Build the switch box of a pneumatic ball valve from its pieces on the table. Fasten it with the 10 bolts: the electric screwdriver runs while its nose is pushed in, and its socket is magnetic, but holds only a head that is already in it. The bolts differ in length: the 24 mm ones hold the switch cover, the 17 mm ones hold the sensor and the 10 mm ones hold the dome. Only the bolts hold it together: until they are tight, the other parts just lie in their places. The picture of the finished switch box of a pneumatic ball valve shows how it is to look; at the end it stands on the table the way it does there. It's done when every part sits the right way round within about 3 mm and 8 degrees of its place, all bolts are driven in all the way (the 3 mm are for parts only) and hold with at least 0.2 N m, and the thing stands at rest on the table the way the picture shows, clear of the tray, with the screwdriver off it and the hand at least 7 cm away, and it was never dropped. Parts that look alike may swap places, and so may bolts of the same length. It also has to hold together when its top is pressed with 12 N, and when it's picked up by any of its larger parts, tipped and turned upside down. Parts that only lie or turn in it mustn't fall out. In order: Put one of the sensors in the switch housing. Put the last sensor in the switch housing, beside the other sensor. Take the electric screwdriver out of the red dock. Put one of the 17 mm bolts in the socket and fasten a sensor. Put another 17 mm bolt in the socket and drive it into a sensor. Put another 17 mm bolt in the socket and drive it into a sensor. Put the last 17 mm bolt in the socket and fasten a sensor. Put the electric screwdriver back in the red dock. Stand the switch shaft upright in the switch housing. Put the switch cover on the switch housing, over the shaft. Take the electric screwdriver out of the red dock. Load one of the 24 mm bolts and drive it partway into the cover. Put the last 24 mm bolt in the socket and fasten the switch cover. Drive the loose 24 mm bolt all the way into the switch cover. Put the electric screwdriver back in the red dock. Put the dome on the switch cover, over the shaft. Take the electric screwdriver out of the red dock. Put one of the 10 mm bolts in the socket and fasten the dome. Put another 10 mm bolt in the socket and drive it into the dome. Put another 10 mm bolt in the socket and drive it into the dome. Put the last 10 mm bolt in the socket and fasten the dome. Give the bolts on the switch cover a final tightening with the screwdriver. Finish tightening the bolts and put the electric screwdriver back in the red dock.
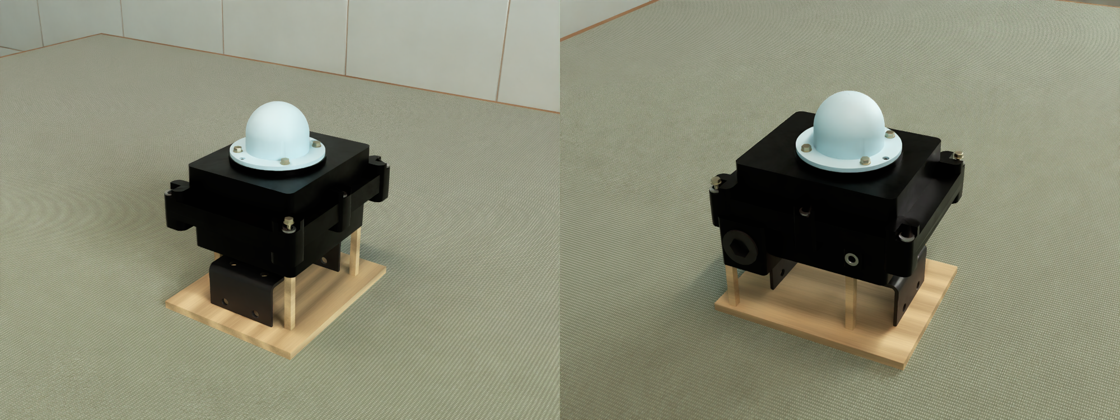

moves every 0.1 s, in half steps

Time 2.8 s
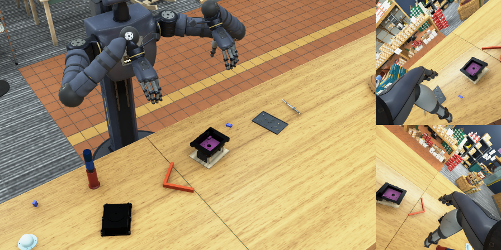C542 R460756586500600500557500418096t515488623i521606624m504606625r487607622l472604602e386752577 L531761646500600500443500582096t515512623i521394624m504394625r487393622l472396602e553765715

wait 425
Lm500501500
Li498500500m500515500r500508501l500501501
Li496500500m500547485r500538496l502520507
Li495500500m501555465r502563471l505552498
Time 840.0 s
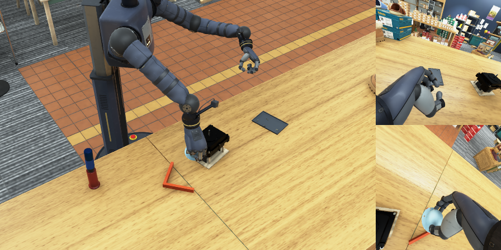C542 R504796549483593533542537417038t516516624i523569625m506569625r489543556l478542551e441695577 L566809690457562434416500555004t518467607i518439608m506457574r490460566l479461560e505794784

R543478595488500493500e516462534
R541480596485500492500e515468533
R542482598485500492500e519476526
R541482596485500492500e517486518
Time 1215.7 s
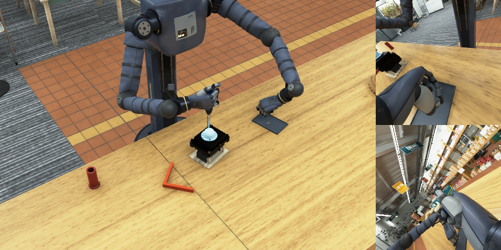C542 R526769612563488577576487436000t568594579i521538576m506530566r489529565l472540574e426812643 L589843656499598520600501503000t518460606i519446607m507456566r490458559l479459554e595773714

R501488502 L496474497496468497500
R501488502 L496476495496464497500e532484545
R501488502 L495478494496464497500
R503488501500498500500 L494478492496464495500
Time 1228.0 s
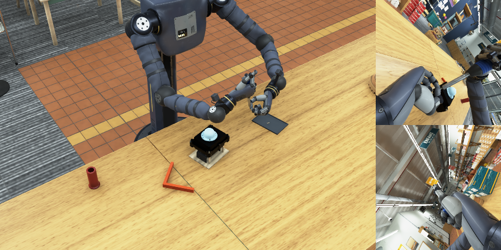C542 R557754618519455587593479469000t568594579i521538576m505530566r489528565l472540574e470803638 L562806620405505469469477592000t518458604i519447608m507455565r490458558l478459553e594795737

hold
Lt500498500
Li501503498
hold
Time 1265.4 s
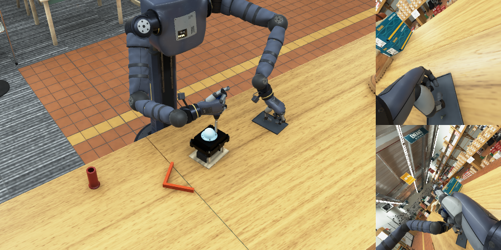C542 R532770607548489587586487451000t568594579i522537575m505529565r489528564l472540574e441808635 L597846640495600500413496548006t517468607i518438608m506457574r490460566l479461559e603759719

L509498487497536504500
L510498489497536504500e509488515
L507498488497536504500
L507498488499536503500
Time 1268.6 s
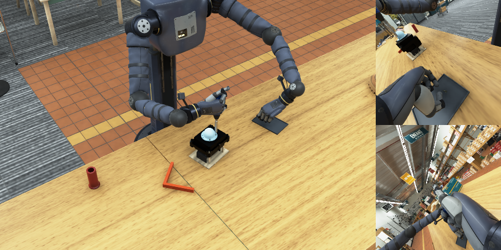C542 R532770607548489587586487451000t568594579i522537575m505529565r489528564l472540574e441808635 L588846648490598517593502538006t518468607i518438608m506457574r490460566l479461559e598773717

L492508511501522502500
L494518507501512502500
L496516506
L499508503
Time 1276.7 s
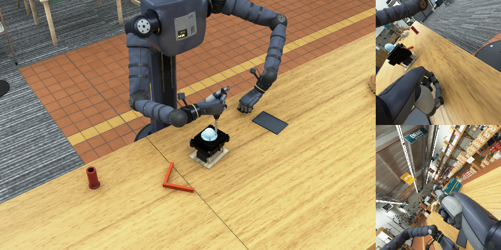C542 R532770607548489587586487451000t568594579i522537575m505529565r489528564l472540574e441808635 L566851665497600498586504550000t518462606i520449608m506456566r490458559l479459553e609772745

L500514500t500499499i500501499
Lt500501500i500499500e500496496
Lt500502500i500498500
Lt500503500i500497501
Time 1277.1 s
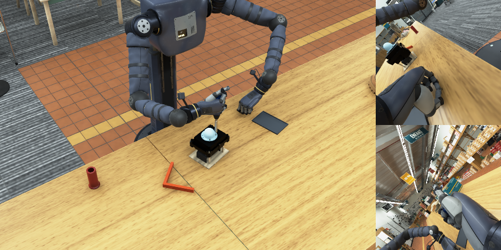C542 R532770607548489587586487451000t568594579i522537575m505529565r489528564l472540574e441808635 L566853665497600497586504550000t518462606i520449607m506456566r490458559l479459553e609772745

Lt500502500
hold
Li499497501
hold
Li499497502
Lt500501501i500497502
Lt500504501i500494502
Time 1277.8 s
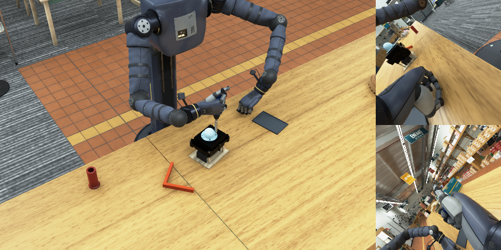C542 R532770607548489587586487451000t568594579i522537575m505529565r489528564l472540574e441808635 L566853665497600498586504550000t517464606i519446607m506456566r490458559l479459553e609772745

hold
Li500494502
Lt501502500
L500494500
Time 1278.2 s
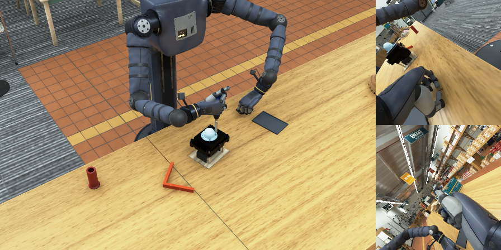C542 R532770607548489587586487451000t568594579i522537575m505529565r489528564l472540574e441808635 L566852665497600498586504550003t518467606i520442608m506456566r490458559l479459553e609772745

L498484501
L498482501t500498500i500498500m500500501r500500501l500500501
L500490500i499500499m500501504r500500502
Lt499497500i499501498m500500505l500500503
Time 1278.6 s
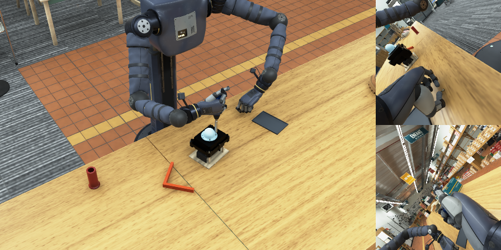C542 R532770607548489587586487451000t568594579i522537575m505529565r489528564l472540574e441808635 L566850665497600498586504550004t518467606i519439609m506456568r490458560l479459554e609770745

Lm500500505r500500502
Lm500500504r500500502
Ll500500502
Lr500500502
hold
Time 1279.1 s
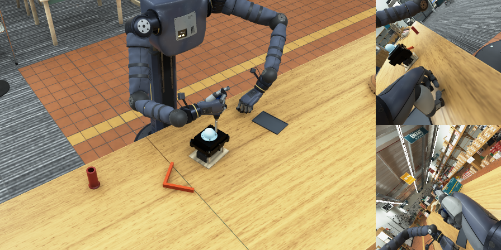C542 R532770607548489587586487451000t568594579i522537575m505529565r489528564l472540574e441808635 L566850665497600498586504550002t517465606i519440608m506457574r490458563l478459558e609770745

Lr500500502l500501501
Lr500501501
Lr500501501
Lr500501501l501501501
Lr500501501
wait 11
L500500500504502503500
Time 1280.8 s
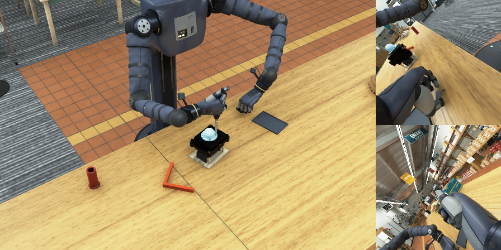C542 R532770607548489587586487451000t568594579i522537575m505529565r489528564l472540574e441808635 L566850665497600498586504550002t517465606i519440608m506457574r490460566l479461559e609770745

L500502500506504504500
L500502500508504503500
L498502501508504503500
L500500500506504504500
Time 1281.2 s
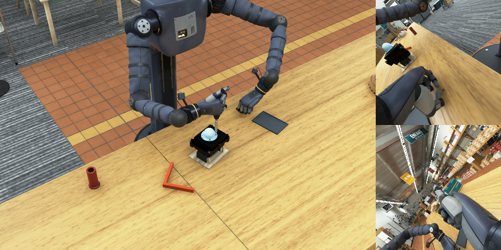C542 R532770607548489587586487451000t568594579i522537575m505529565r489528564l472540574e441808635 L566850665494600504588504547002t517465606i519440608m506457574r490460566l479461559e608771742

L500500500506504504500
L500500500508504503500
L500502500508504503500
L500500500506504504500
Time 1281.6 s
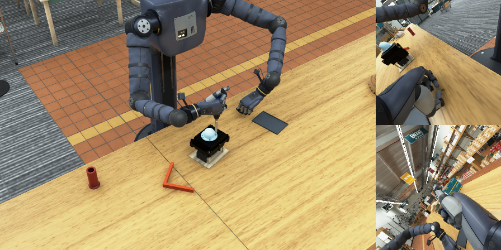C542 R532770607548489587586487451000t568594579i522537575m505529565r489528564l472540574e441808635 L566851665491599509589503545002t517465606i519440608m506457574r490460566l479461559e607772740

L501500502506504504500
L501502502508504503500
L499502503508504503500
L499502503508504503500
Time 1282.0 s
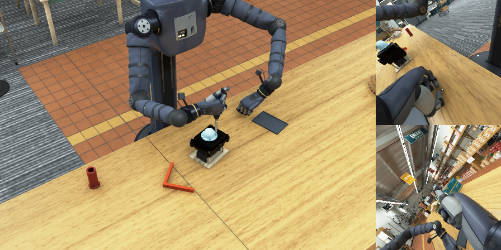C542 R532770607548489587586487451000t568594579i522537575m505529565r489528564l472540574e441808635 L566851666489598515590503542002t517465606i519440608m506457574r490460566l479461559e606773737

L499506503505502502500
L500512500
L500512500
L500506500
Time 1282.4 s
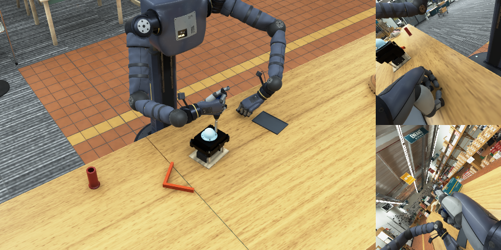C542 R532770607548489587586487451000t568594579i522537575m505529565r489528564l472540574e441808635 L566853666489598517591503542001t518465605i519440608m506457574r490460566l479461559e606774736

Lt500501501
Lt500498501i500503500
Lt500499500i500502499
Lt500498500i500502499m500500497r500500497l500500498
Lt500498499i500502499l500500497
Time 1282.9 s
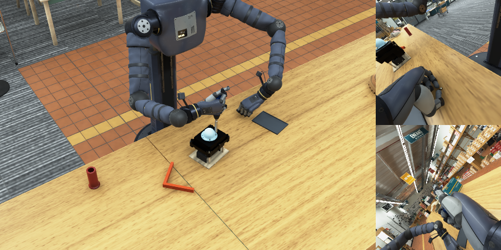C542 R532770607548489587586487451000t568594579i522537575m505529565r489528564l472540574e441808635 L566853666489598517591503542000t518463605i519442607m506456572r490460564l479461558e606774736

Lm500500497r500500497
Lm500500497r500500497l500500497
Lm500500497
Lt500499501m500500497r500499498l500499498
Lr500499498
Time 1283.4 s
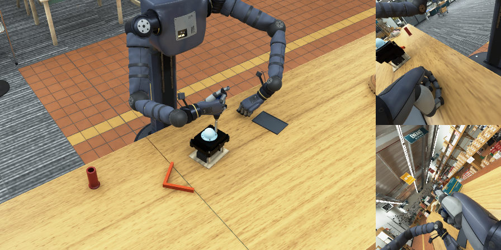C542 R532770607548489587586487451000t568594579i522537575m505529565r489528564l472540574e441808635 L566853666489598517591503542000t518462604i519444606m507456568r490460561l479461555e606774735

Li500501500l500499499
Lt500499500r499499499
Lm500499499
Lt500499500i500501500
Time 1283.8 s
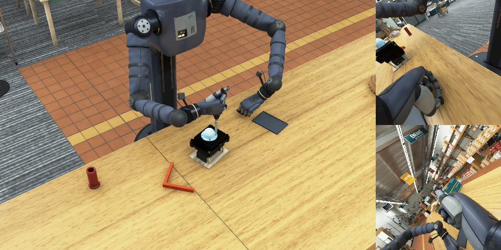C542 R532770607548489587586487451000t568594579i522537575m505529565r489528564l472540574e441808635 L566853666489598517591503542000t518461605i519445606m507456567r490459559l478460554e606774736

hold
hold
Lt500499500
Li500501500
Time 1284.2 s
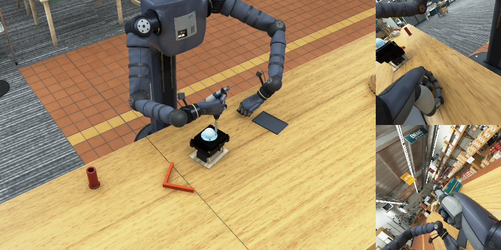C542 R532770607548489587586487451000t568594579i522537575m505529565r489528564l472540574e441808635 L566853666489598517591503542000t518461604i519445606m507455566r490459559l478460554e606774736

hold
hold
hold
hold
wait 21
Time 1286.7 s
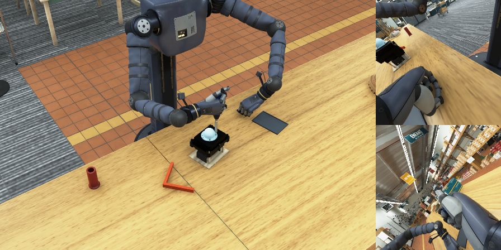C542 R532770607548489587586487451000t568594579i522537575m505529565r489528564l472540574e441808635 L566853666489598517591503542000t518460604i519446607m507455566r490459559l478460554e606774736

L500498500
L500492500
L500486500i500501500
L501484502t499499501
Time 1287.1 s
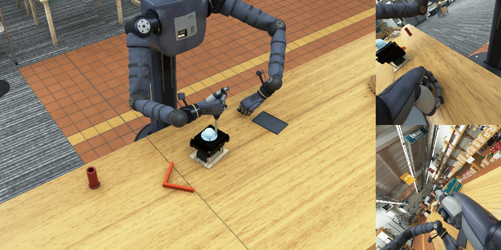C542 R532770607548489587586487451000t568594579i522537575m505529565r489528564l472540574e441808635 L566851666489598517591503542000t518460605i519446607m507455566r490459559l478460554e606774736

L501482502
L500478500t500498500e504484500
L500482500i500502499
L500502500
